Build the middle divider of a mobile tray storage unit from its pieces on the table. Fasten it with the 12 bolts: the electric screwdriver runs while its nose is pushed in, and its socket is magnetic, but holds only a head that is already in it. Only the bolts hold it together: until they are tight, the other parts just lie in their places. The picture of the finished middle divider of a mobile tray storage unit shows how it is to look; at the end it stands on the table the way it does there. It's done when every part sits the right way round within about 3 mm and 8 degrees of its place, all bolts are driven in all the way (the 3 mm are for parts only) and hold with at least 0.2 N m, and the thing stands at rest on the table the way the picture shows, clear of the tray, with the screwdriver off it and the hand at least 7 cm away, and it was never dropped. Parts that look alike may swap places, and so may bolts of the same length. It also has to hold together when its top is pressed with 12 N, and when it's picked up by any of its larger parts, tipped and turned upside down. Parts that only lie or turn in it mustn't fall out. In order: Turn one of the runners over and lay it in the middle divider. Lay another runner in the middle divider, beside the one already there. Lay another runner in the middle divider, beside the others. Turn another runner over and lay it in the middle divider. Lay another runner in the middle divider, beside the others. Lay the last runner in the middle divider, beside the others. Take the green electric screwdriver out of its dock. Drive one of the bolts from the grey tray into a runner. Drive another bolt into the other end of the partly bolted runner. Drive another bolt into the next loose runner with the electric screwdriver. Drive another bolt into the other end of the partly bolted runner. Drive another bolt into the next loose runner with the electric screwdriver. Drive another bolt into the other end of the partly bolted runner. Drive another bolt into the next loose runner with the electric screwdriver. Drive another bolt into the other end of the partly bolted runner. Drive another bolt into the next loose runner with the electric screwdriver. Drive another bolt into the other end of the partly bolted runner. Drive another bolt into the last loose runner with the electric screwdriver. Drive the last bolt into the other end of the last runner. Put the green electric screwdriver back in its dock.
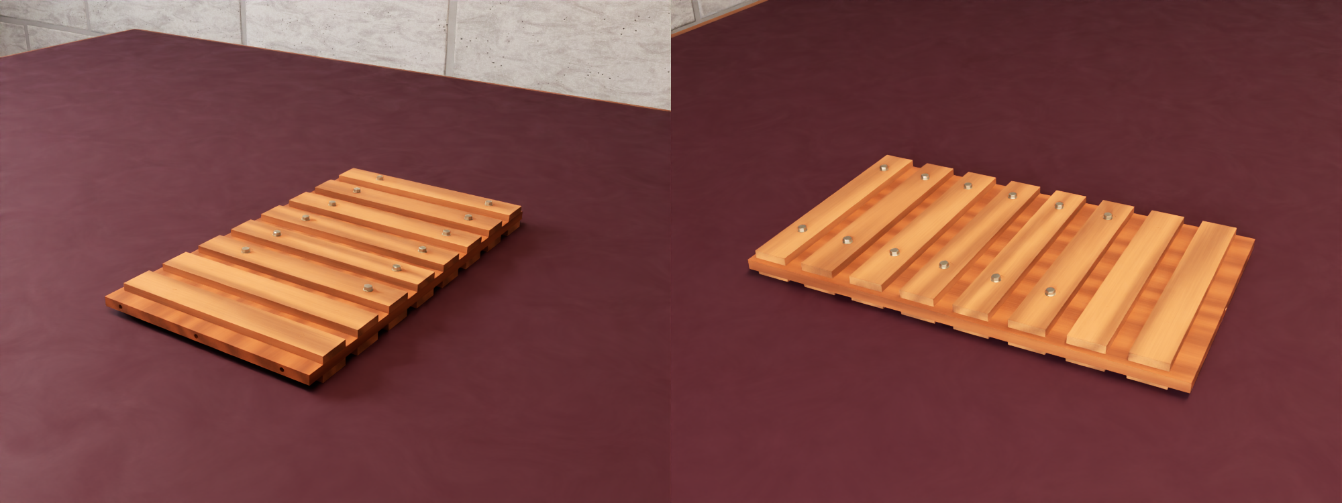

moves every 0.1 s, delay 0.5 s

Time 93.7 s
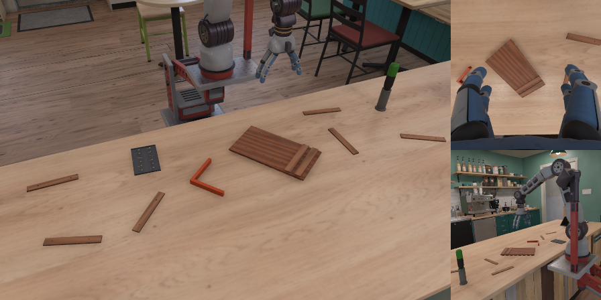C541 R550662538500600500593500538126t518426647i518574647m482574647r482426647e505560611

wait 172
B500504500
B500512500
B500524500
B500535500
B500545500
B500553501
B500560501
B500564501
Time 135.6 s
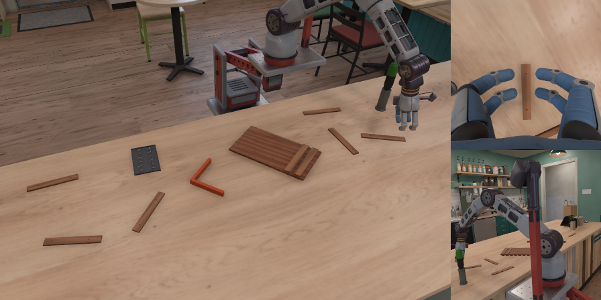C541 R675712527520598496485499401039t518471635i518527635m482527635r482473635e619601594

R493503502500500499500
R496503500
hold
hold
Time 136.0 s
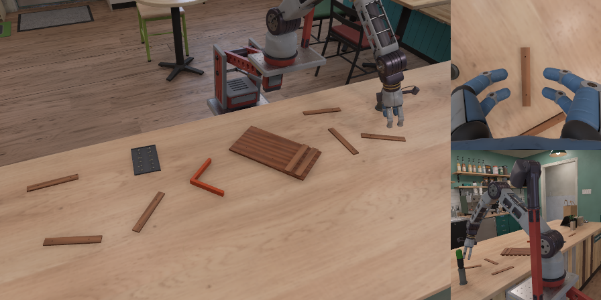C541 R663709529530595495485500401054t518465635i518535635m482535635r482465635e608592597

hold
hold
hold
hold
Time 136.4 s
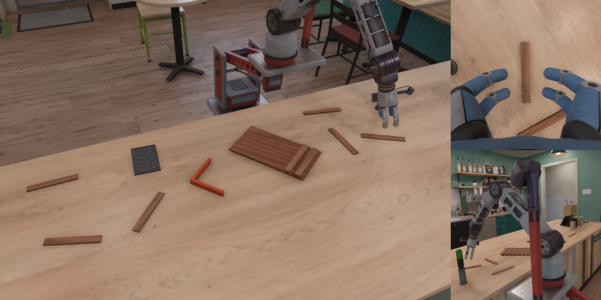C541 R660710529531595495485500401054t518465635i518535635m482535635r482465635e606590597

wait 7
R500503500500500501500t500503495i500497495m500497495r500503495
R500508500500500503500t500507495i500493495m500493495r500507495
R501512500501500506500t500510496i500490496m500490496r500510496
R502514500502500509500t500500502i500498500m500498500r500502500
R502516500502500511500t500504499i500490496m500490496r500510496
R502518501502500513500t500510494i500482491m500482491r500518491
R502519500502500514500t500517490i500476486m500476486r500524486
R503519500501500512500t500514494i500482492m500482492r500518492
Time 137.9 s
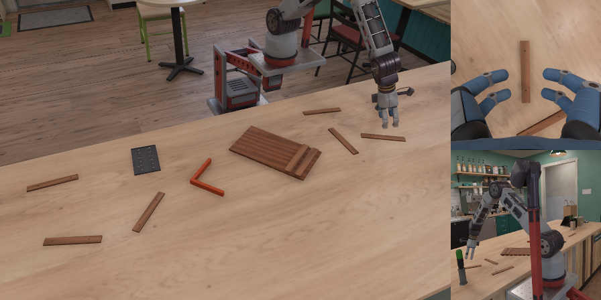C541 R660711529529596495485499401048t518468632i518532632m482532632r482468632e607591596

R502519500501500509500t500495505i500511508m500512508r500489508
R501519500t500490507i500517511m500515509r500485509
R500518499500500502500m500516508r500484508
R500513500
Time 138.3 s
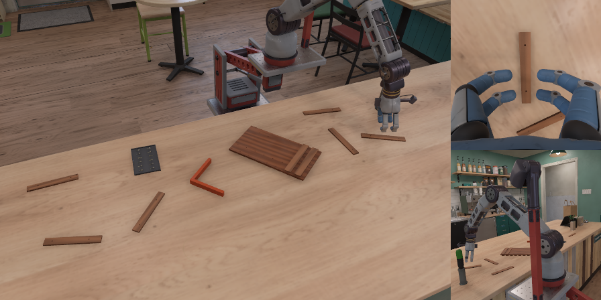C541 R660718529514599498485500401029t518475630i518521628m482521627r482479627e613597594

R501509500
R500505500
R500503500i500501500
hold
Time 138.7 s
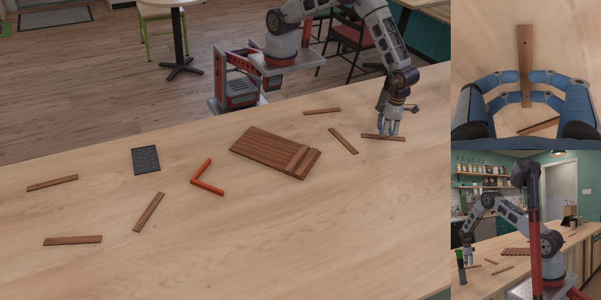C541 R661726529501600500485500401020t518480629i518516628m482517628r482483628e619605591

hold
hold
hold
hold
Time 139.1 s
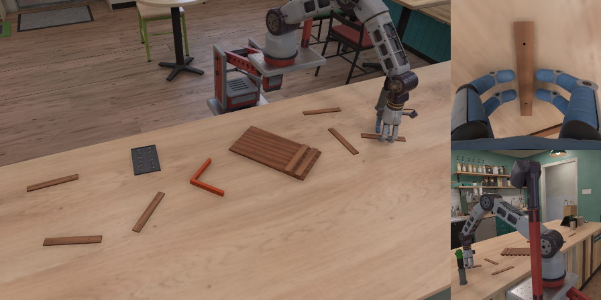C541 R661731529500600500485500401031t518476631i518523630m482524630r482476630e620608590

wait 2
R500501500
R500503500
R500503500
R500502500
R500502500
R500503500
R500500500
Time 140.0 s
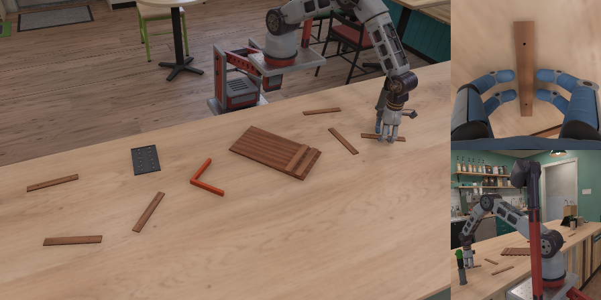C541 R661731529500600500485500401032t518476631i518524631m482524630r482476630e620608590

hold
hold
hold
hold
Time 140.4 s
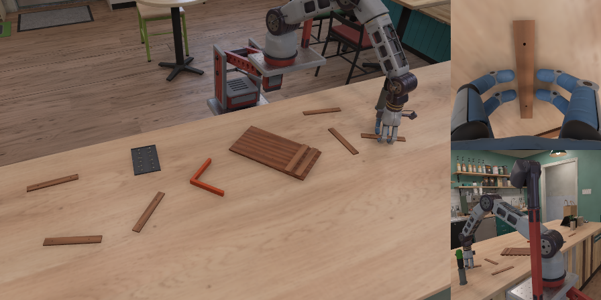C541 R661732529500600500485500401031t518476631i518524630m482524630r482476630e620609590

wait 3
R500501500
R500502500t500501500i500499500m500499500r500501500
R500503500t500505500i500495500m500495500r500505500
hold
Ri500495500
R500502500t500502500i500496500m500496500r500504500
Rm500496501r500504501
Rt500498500i500499500m500500501r500500501
Rt500503498i500492496m500492496r500508496
Rt500510494i500483490m500483490r500517490
R500501500t500514492i500478486m500478486r500523486
R500499500t500512493i500480488m500480488r500521488
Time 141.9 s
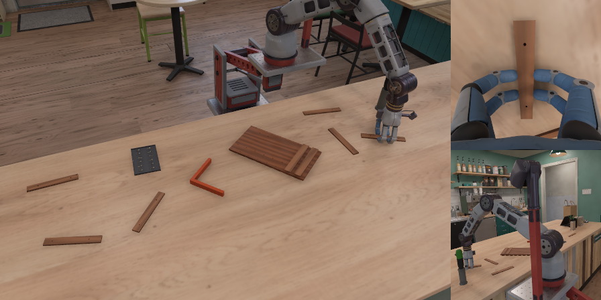C541 R661732529500600500485500401022t518481630i518519630m482519630r482481630e620609589

R500496500i500481489m500481489
R500494500t500511494i500482490m500482490r500519489
R499490499i500483491r500518490
R497487499t500509495m500484491
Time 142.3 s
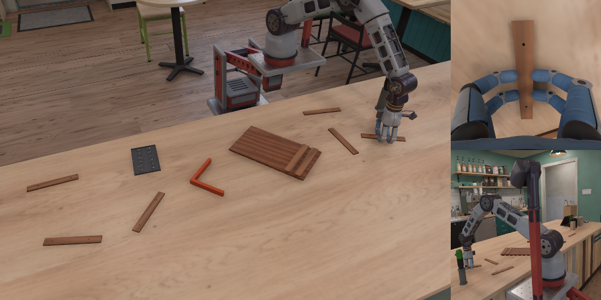C541 R661732529500600500485500401019t518482629i518517629m482517629r482482629e620609589

R490482498500499500500i500484492r500517491
R483480496500497500500i500485492m500485492r500516491
R473479492500494500500t500508496r500516492
R465482490501490500500i500486493m500486493r500515492
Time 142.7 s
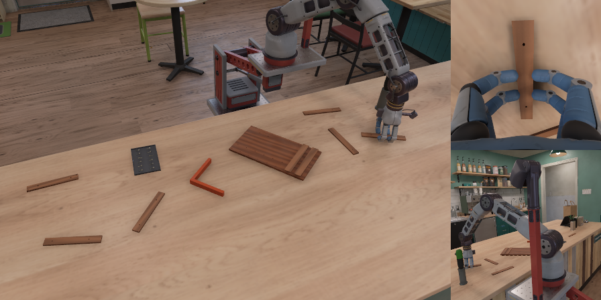C541 R661730529500600500485500401019t518482629i518517629m482517629r482482630e620608590

R457484488501486500500
R453488487500484500500
R453491487500482500500i500487493m500487493
R455493487500481501500t500507496r500514493
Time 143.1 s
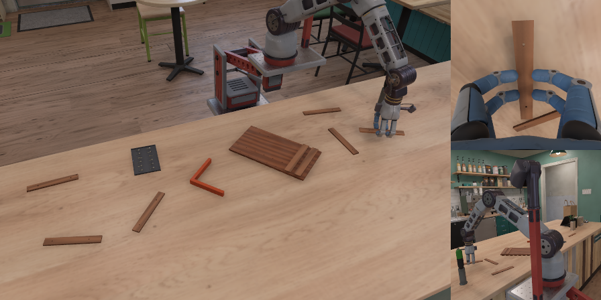C541 R656723528500600499488499401019t518482629i518517629m482517629r482482630e617603591

R456494488500481501500
R457495489500481500500
R458497489500481500500
R459499489500481501500
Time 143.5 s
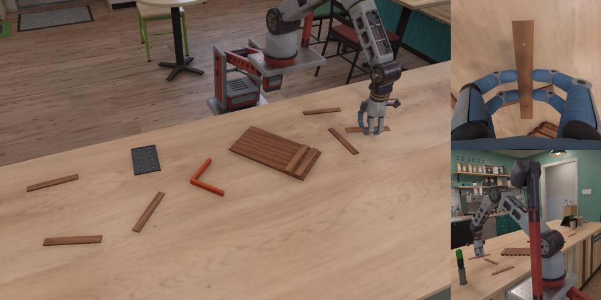C541 R637717523501600500509500400019t518482630i518517630m482517630r482482630e606597590

R458500488500481501500
R457500488500481500500
R456501488500481500500
R456501488500481500500
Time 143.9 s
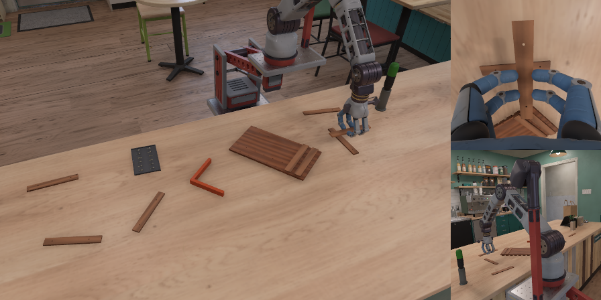C541 R619714518501600500537500407019t518482630i518517630m482517630r482482630e596594589

R454503487500482500500
R451505487500483501500
R452507488500485501500
R456509488500487500500
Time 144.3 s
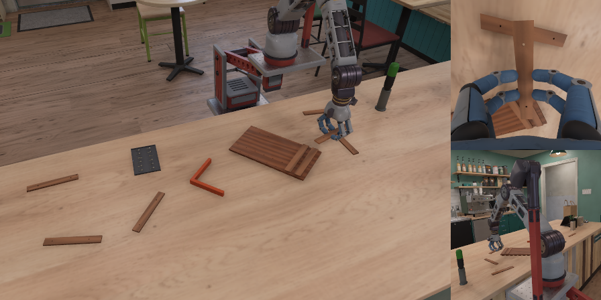C541 R601714513501600500561500421019t518482629i518517630m482517630r482482630e587594586

R463511490500492500500
R470512491m500488494
R479513494
R487512496
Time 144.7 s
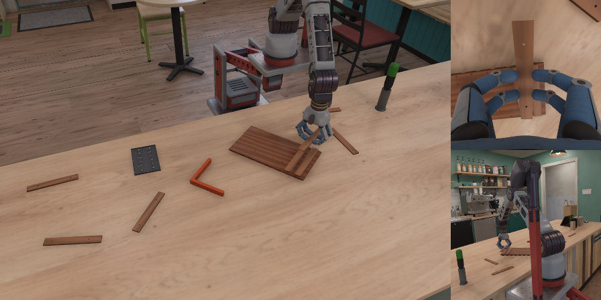C541 R581716507500600500580500439019t518482629i518517630m482517630r482482630e576596583

R493511498
R496509499
R498506499499500500500
R500503500
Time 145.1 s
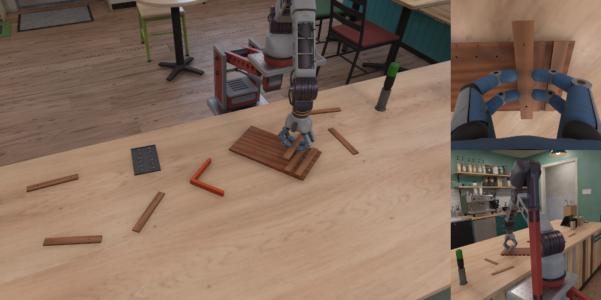C541 R566720503500600500585500447019t518482629i518517630m482517630r482482630e568601579

hold
hold
hold
hold
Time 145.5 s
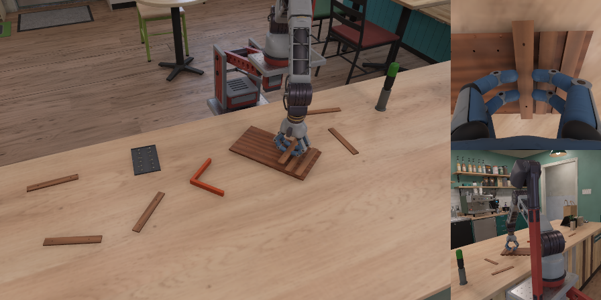C541 R563725502500600500585500447019t518482629i518517630m482517630r482482630e566604577

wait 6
R499500500
R498500498
R496500497500501500500
R495500497
R495501497
R498503498
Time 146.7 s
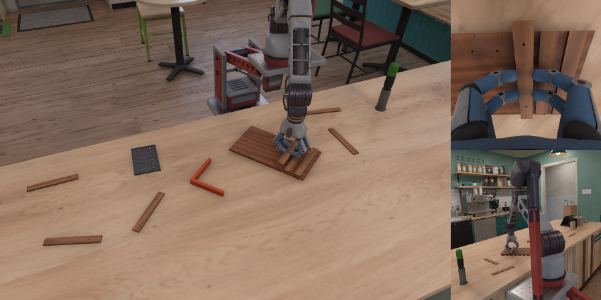C541 R563725502500600500585500447019t518482629i518517630m482517630r482482630e566604577

R500504499
R501503500
R500502500
R500502500
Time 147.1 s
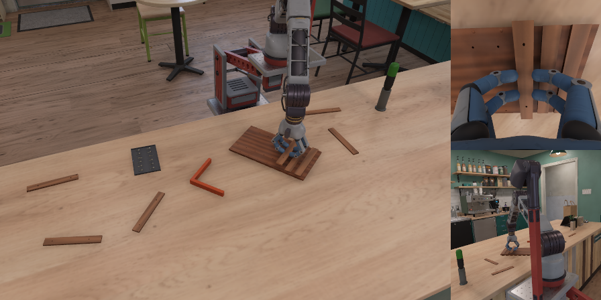C541 R561725501500600500585500447019t518482629i518517630m482517630r482482630e565605576

R500502500
R500502500
R500502500
R500502500
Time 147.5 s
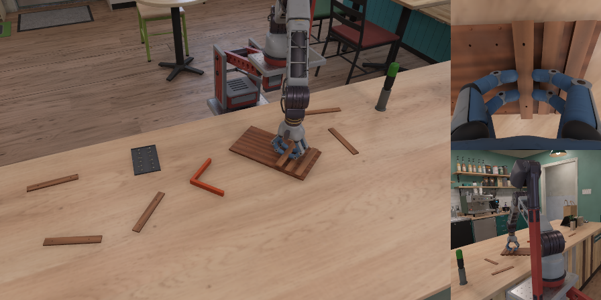C541 R561727501500600500585500447019t518482629i518517630m482517630r482482630e565606575

R500502500
R500502500
R500502500
R500500500
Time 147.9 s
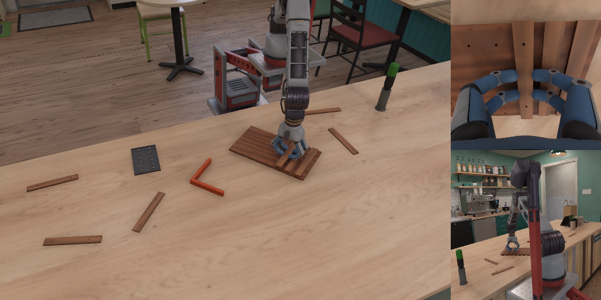C541 R561727501500600500585500447019t518482629i518517630m482517630r482482630e565607575

hold
hold
hold
hold
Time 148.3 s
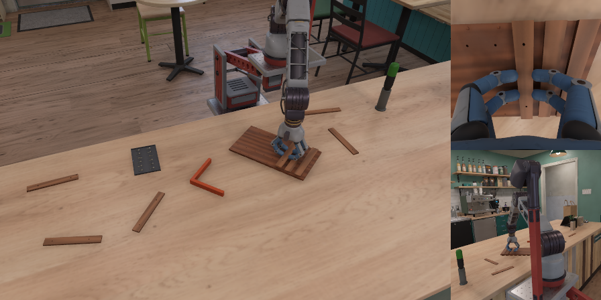C541 R561728501500600499585499447019t518482629i518517629m482517630r482482630e565607575

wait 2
Rt500504498i500493497m500494497r500508497
R500501500t500501500i500499500m500499500r500501500
R500502500t500500499i500499500m500499500r500501500
R500502499t500500499i500499500m500499500r500501500
Rt500500499i500499500m500500501r500501500
R501502500t500501500i500500501m500501500
R501501501i500501500
Rm500501500r500501499
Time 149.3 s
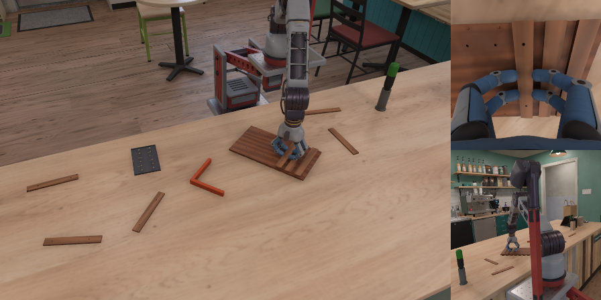C541 R561728501500600499585500447019t518481630i518516630m482517630r482482630e565607575

R500501502r500501499
Rr500501499
R499501501i500499500
R499501499m500499500
R499501499m500500501
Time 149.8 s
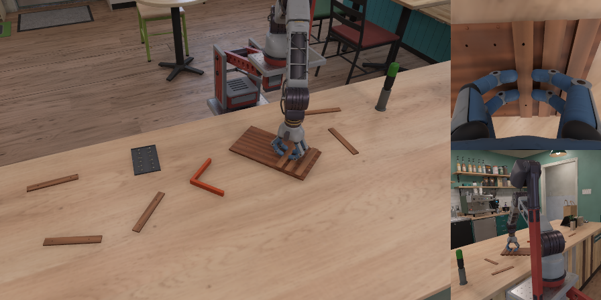C541 R561728501500600499585499447019t518481629i518516630m482517630r482481630e565607575

R499501498i500500501
Rt500500501i500501501r500500501
R500501499
R501501499r500501501
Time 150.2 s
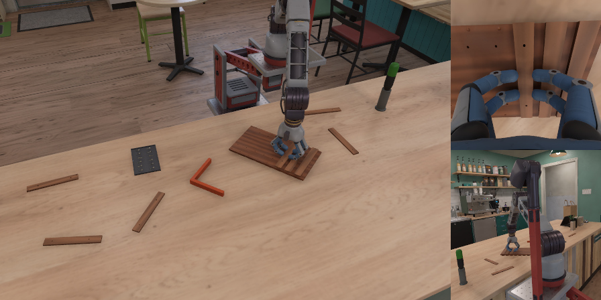C541 R561728501500600499585499447019t518482629i518517629m482517630r482482630e565607575

R502501499m500501500
hold
R501502501r500501500
R500502501
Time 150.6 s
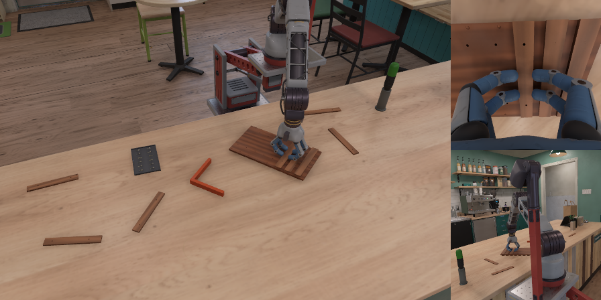C541 R561728501500600499585499447019t518482630i518517630m482517630r482482630e564607575

hold
Ri500501501
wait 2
Ri500502501m500501501
hold
R500500500
Rt500497500i500505501m500504501r500498500
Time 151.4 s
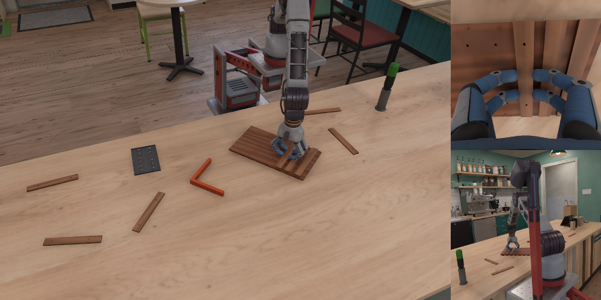C541 R561728501500600499585499447019t518482630i518517630m482518630r482482630e564607575

Rm500503500
Ri500504500m500503500r500497500
hold
R501499500
R501497500
R500495500
R500492500i500499500
R500491500
R500491500
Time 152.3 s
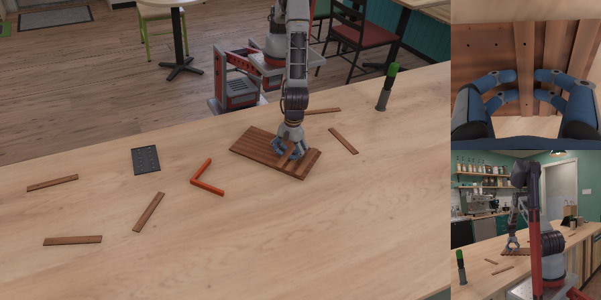C541 R561728501500600499585499447025t518479630i518520630m482520630r482480630e564607575

R500493500
R500495500
R500498500
hold
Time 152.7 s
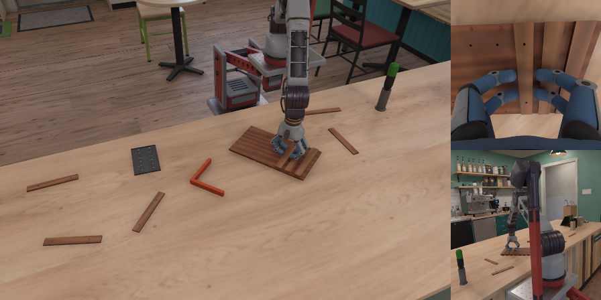C541 R561726501500600499585500447027t518479630i518522630m482521630r482479630e565606576

hold
hold
hold
hold
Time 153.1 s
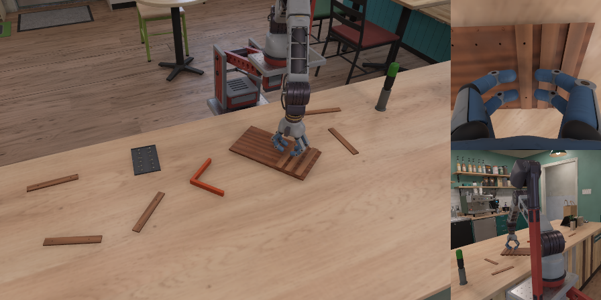C541 R561723501500600500585500447026t518479630i518521630m482521630r482479630e565604577

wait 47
R501499500t500498500i500502500m500502500r500497500
R503494501501499500500t500494500i500506500m500506500r500494500
R507488503502497501500t500491501i500509500m500509500r500491500
R515485507502494501500t500490503i500511503m500511503r500489503
R523485510503491501500t500492504i500510505m500510505r500490505
R529486513504487501500
R533488514505485501500
R535490515506483501500
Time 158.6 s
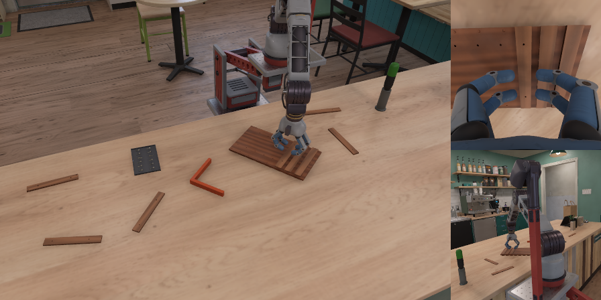C541 R562721501500600500585500448033t518475630i518524630m482524630r482476631e565604577

R536493514506482501500
R535493514506482500500
R533494515507482500500t500499501
R533495514507482499500
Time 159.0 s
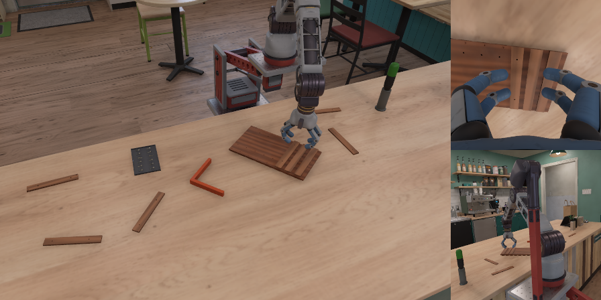C541 R572715506498600505592504461053t518466634i518535635m482535635r482465635e570599580

R534495514507482499500
R534496514507483499500
R535497515507483499500
R535498515507484498500
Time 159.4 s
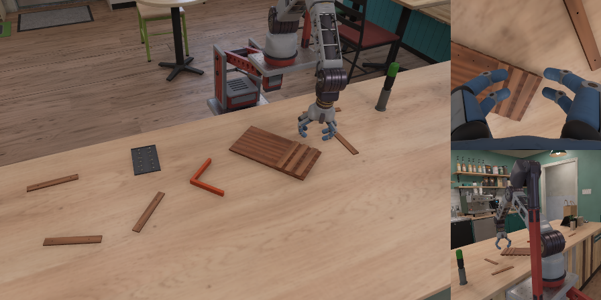C541 R587712512495599512599507487054t518466634i518535635m482535635r482465635e579597582

R534498515507486498500
R531499513505488498500
R527500511504491498500
R519502509503494499500
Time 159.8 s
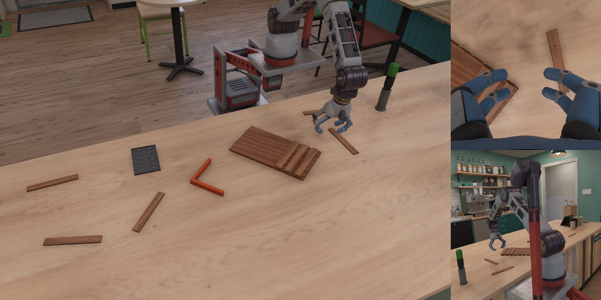C541 R601710519491597520599506514054t518465636i518535635m482535635r482465636e587598583

R513503506502497499500
R508502504501498499500
R505503502
hold
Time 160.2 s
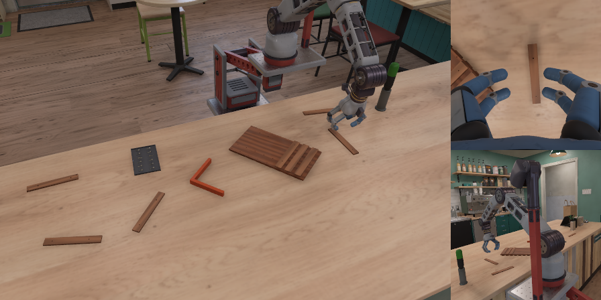C541 R615709525489596526594502534054t518465636i518535635m482535635r482465636e595599584

hold
hold
hold
hold
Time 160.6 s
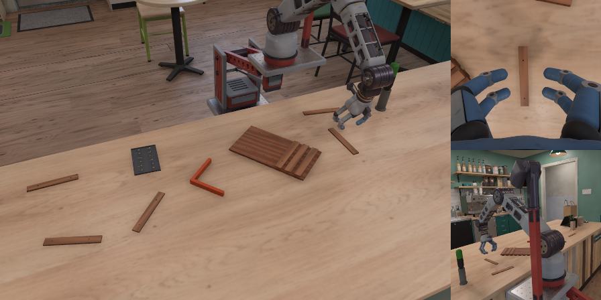C541 R620710528489595528592500538054t518465636i518535635m482535635r482465636e599600585

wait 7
R500501499t500503497i500498497m500498497r500502497
R500505498498500499500t500506495i500494495m500494495r500506495
R500510497495500498500t500509496i500491496m500491496r500509496
R500513496492500497500t500503500i500499500m500499500r500501500
R500515495490499496500t500503500i500492497m500492497r500507497
R499517494488499495500t500508495i500484492m500484492r500516492
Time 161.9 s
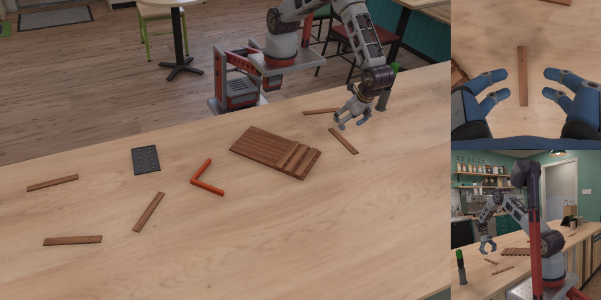C541 R620710528489595528592500538054t518465635i518535635m482535635r482465635e599600585

R499518495487500495500t500515490i500474485m500474485r500526485
R500518496488501495500t500516492i500478489m500478489r500522489
R500517496491500496500t500496503i500509506m500509506r500491506
R499519496494500498500t500491506i500517511m500515509r500485509
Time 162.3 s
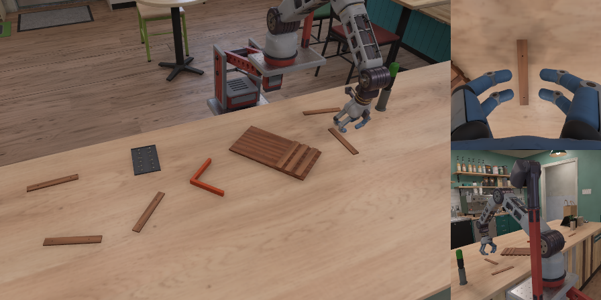C541 R620715526492598520592500538041t518472632i518529631m482529632r482471632e599600585

R499518497t500490506m500516509r500484509
R500514498
R500510499
R500507500
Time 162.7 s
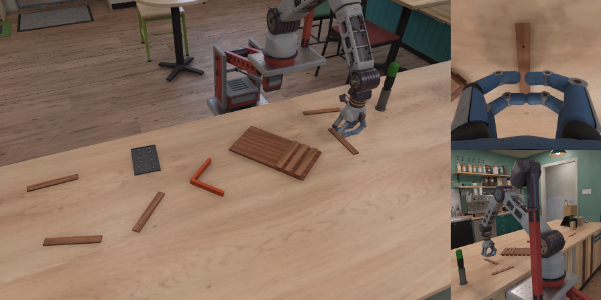C541 R620722524499600504592500539002t518487623i518505619m482507620r482493620e597597587

R500504500
hold
hold
hold
